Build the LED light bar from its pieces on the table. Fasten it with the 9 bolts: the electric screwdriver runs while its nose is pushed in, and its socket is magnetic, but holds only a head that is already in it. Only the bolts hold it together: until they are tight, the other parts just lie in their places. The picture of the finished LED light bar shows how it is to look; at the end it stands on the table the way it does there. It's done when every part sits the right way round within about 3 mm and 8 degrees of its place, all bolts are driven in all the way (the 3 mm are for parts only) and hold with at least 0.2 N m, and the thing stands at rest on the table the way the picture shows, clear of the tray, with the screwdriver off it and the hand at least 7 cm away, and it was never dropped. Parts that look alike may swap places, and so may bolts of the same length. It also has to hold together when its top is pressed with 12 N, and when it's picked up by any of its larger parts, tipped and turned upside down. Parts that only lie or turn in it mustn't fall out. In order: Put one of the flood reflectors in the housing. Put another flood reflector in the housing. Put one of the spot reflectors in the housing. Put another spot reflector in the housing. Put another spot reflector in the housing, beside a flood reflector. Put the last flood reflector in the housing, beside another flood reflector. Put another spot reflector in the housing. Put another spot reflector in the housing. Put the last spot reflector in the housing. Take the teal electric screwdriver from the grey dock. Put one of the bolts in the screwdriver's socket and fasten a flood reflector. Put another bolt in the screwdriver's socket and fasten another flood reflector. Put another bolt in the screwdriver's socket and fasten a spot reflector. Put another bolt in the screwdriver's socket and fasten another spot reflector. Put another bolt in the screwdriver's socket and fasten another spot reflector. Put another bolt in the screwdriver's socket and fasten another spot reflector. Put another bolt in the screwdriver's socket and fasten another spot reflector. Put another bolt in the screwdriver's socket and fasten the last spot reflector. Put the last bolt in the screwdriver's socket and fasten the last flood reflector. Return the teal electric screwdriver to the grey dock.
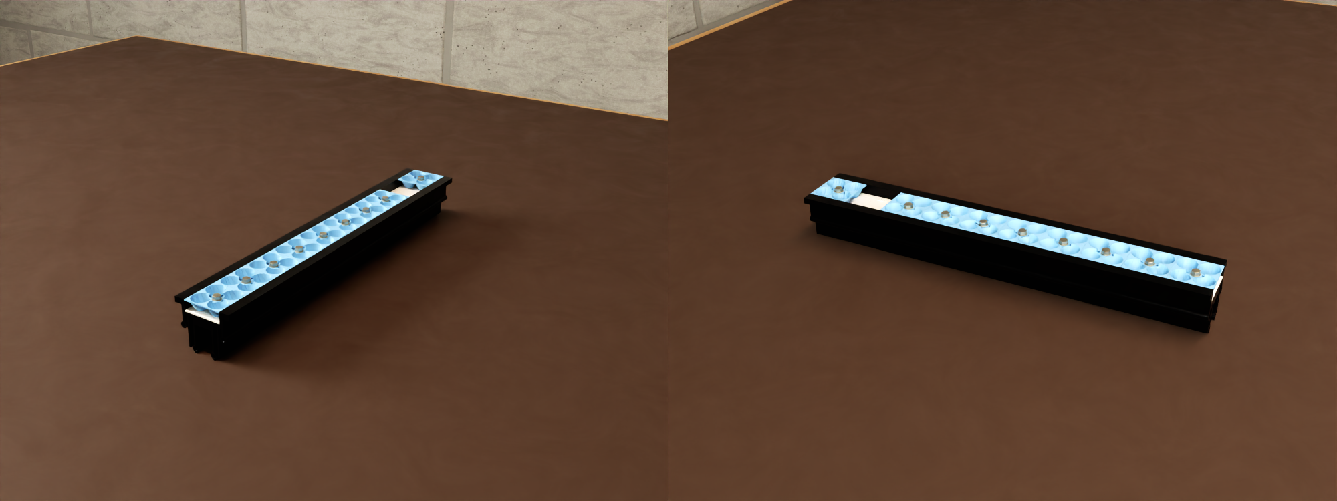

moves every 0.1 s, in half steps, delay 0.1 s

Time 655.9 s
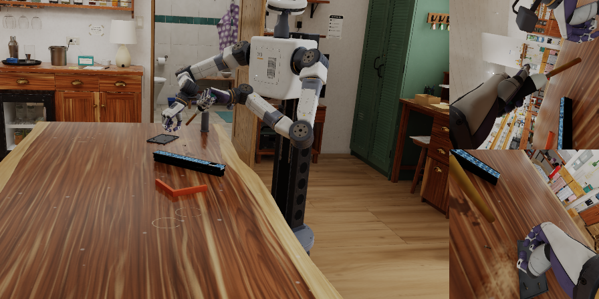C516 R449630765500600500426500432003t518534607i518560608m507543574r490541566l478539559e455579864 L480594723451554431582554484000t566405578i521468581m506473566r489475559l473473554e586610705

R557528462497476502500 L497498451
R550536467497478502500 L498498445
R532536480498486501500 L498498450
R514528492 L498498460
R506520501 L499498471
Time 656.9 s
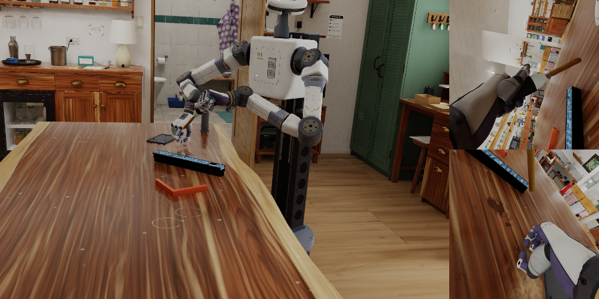C516 R460640758498600497439497421003t518534607i518560608m507543574r490541566l478539559e457585860 L479593708451554431582554484000t566405578i521468581m506473566r489475559l473473554e592605697

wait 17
R502502499500498500500
R504506495500494500500
R505508494500492500500
R504508495500492500500
R505506497500492500500
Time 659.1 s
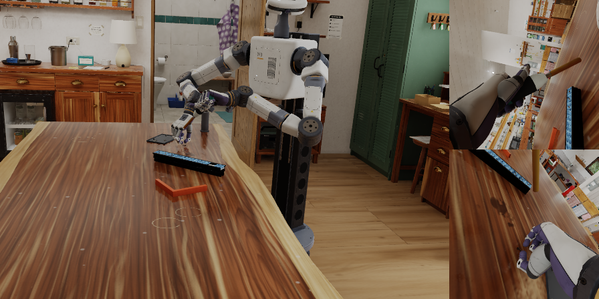C516 R461641757499600497442497419003t518534607i518560608m507543574r490541566l478539559e457586860 L479593708451554431582554484000t566405578i521468581m506473566r489475559l473473554e592605697

R505504497500494500500
R503504498500496500500
R502508499
R500510500
R500510500
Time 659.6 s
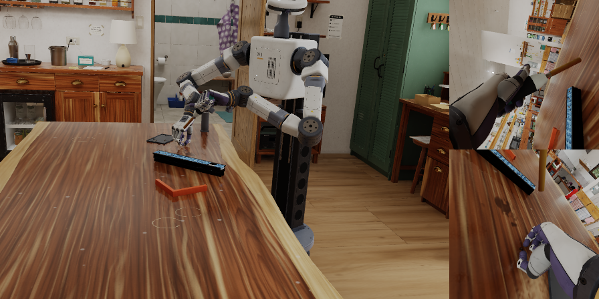C516 R461643756499600498445497416003t518534607i518560608m507543574r490541566l478539559e457586859 L479593708451554431582554484000t566405578i521468581m506473566r489475559l473473554e592605697

R500510500
R501512502
R500500500
hold
R500500500
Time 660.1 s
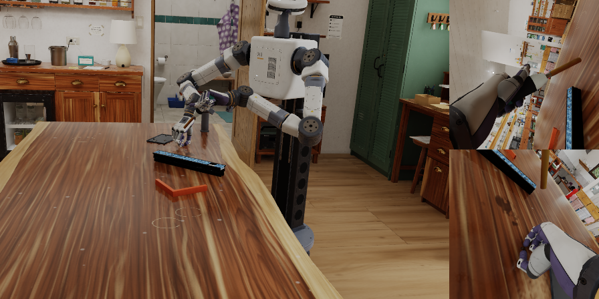C516 R461644756499600497445497416003t518534606i518560608m507543574r490541566l478539559e458586859 L479593708451554431582554484000t566405578i521468581m506473566r489475559l473473554e592605697

hold
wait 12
R500504500
hold
Rt500502500i500498500
Rt500502499i500498499
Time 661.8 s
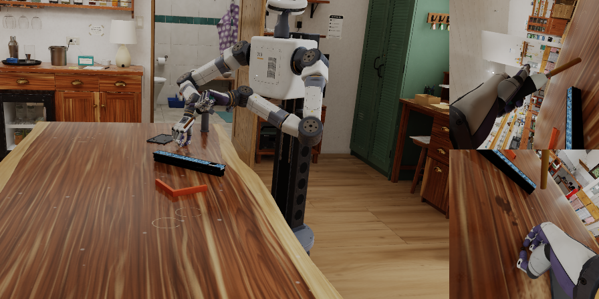C516 R461644756499600497445497416001t518535606i519559608m507543574r490541566l478539559e458587859 L479593708451554431582554484000t566405578i521468581m506473566r489475559l473473554e592605697

Rt500504498i500496498m500500497r500500498l501500498
Rt501505497i501495497r500500497
Rm500500497l501501497
R501502502t500503499m500500497r500500497
Rt500502500i500498500m500500497r500500497l500500498
R500502500m500500497l500500498
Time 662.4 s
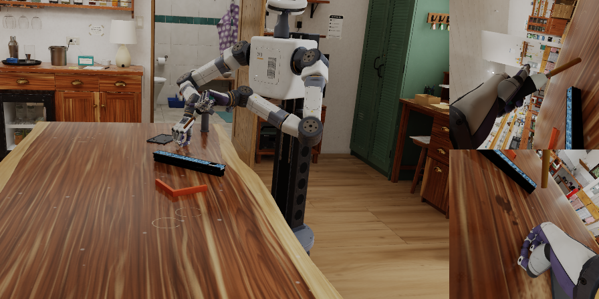C516 R461645756499600497445497416000t518540603i519554605m507543570r490541562l479540556e458587859 L479593708451554431582554484000t566405578i521468581m506473566r489475559l473473554e592605697

R500504500i500498501m500500497r500500497l500500498
Rt500500501i500499501m500500497l500501498
Rm500500497r500501498l500501498
Rt500501500m500501498r500501498l500501498
Rt500503500i500498500
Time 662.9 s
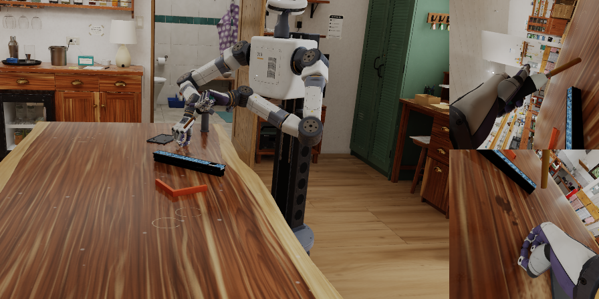C516 R461645756499600497445497416000t518540604i519554606m507544565r490541559l479541553e458587859 L479593708451554431582554484000t566405578i521468581m506473566r489475559l473473554e592605697

R501504502t500504499i500497499m500501499r500501498
Rm500501499l500500499
Rt501504498i501496498m500501498r500501499
R500504500
hold
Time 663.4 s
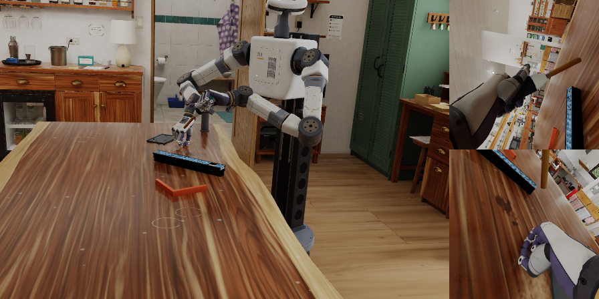C516 R461644756499600497445497416000t518540604i519554606m507545563r490542556l478541551e458587859 L479593708451554431582554484000t566405578i521468581m506473566r489475559l473473554e592605697

hold
Rt500504499
hold
Re565578515
hold
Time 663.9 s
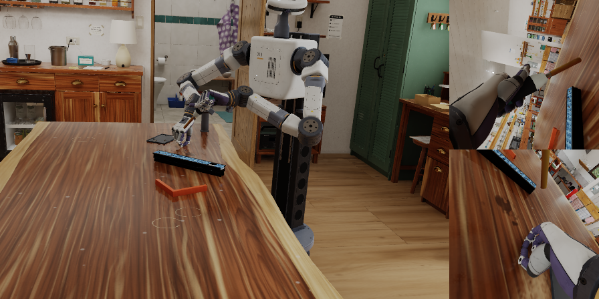C516 R461644756498600497445497416000t518541605i519554606m507545563r490542556l478541551e458587859 L479593708451554431582554484000t566405578i521468581m506473566r489475559l473473554e592605697

Rt500503499i500496498
R498504504t500501500i500497499m500499502r500500501l500500501
Rm500499503r500500502
Rl501499502
Rm500500502r500499502
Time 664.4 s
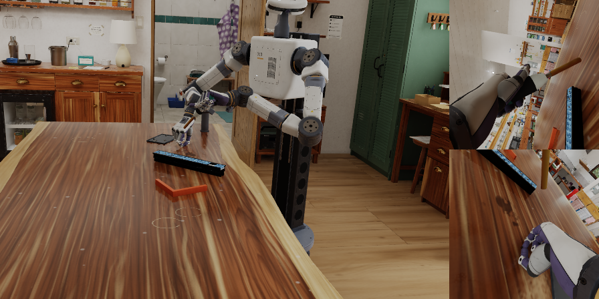C516 R462644756499600497445497416000t518541604i519554606m507544565r490542558l478541552e466596861 L479593708451554431582554484000t566405578i521468581m506473566r489475559l473473554e592605697

Rt501501500m500500502
R498502501l500500501
R498498501500500500500
R497484500499500498500
R494468499497500495500
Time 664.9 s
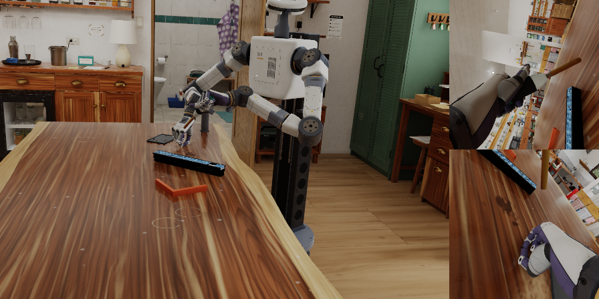C516 R462644756499600497445497416000t518541605i519554607m507544567r490541559l478540554e466596861 L479593708451554431582554484000t566405578i521468581m506473566r489475559l473473554e592605697

R487444495490500485500t500502499
R479432491484500474500t500503499i501496498m500500499l500500499 L497500502
R468446486478500462500t500504498r500501499 L471508511
R463474482472500454500i501495497m500500498r500501498l500501498 L445518519
R458496479467500447500t500505498m500500497 L436522524
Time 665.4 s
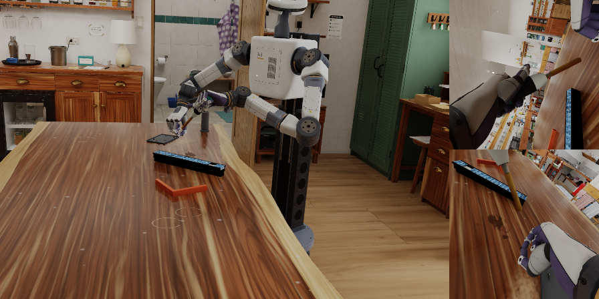C516 R458631753520597485445498417000t518541605i519553607m507544566r490542559l478540553e462590864 L475594709451554431582555484000t566405578i521468581m506473566r489475559l473473554e590605698

R455506475465500444500r499501498 L446522524
R454512474462502443500m500501498l500501499 L466518517
R456514473462502443500 L481516511
R461512476468502452500r500500499 L487512509
R469508480474502460500 L490512510
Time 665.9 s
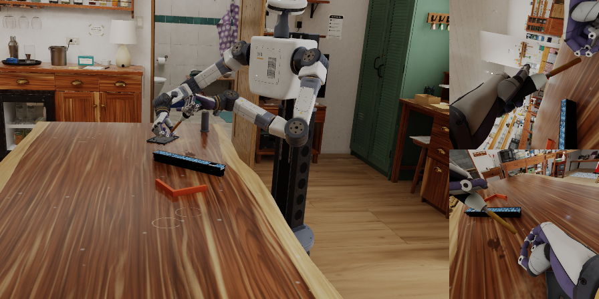C516 R448632745562567458444500417000t518541605i519554607m507545563r489543557l478542551e462592863 L465600713451554431582554484000t566405578i521468581m506473566r489475559l473473554e580608705

R482504488484500477500 L490512510
R495502496493500490500 L493512510
L496508508
R500500500 L498506504e496498498
hold
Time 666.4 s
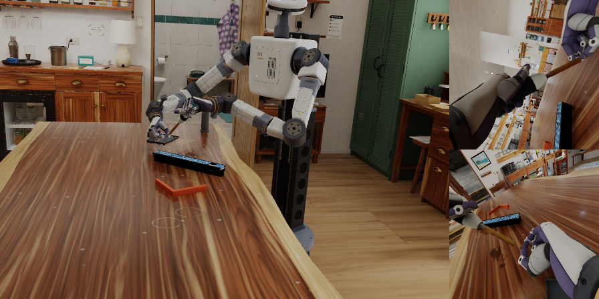C516 R445632743570552452443500418000t518541605i519554607m507545563r490543556l478542551e466598857 L463603715451554431582554484000t566405578i521468581m506473566r489475559l473473554e578609708

hold
L500498500
R501498502
hold
hold
hold
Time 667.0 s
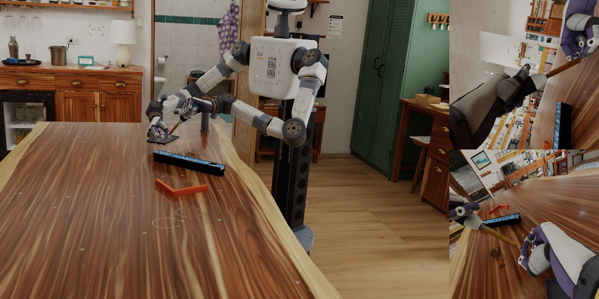C516 R444632743570553452443500418000t518541605i519554607m507545563r490543556l478542551e466598857 L462603715451554431582554484000t566405578i521468581m506473566r489475559l473473554e578609707

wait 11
L497502502
L495504503
L493506505
L495506506
R500498500 L496508508
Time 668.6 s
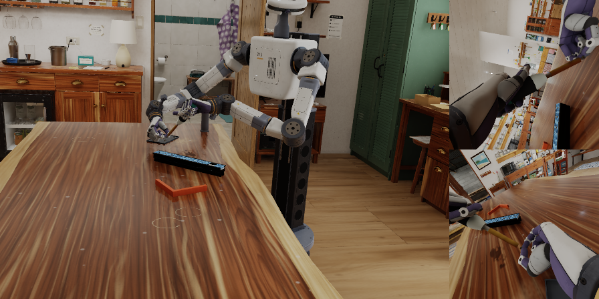C516 R444632743570553452443500418000t518541605i519554607m507545563r490543556l478542551e466598857 L461604716451554431582554484000t566405578i521468581m506473566r489475559l473473554e577609708

L496506508
L496500505
L497498502
L497498500
L498500497
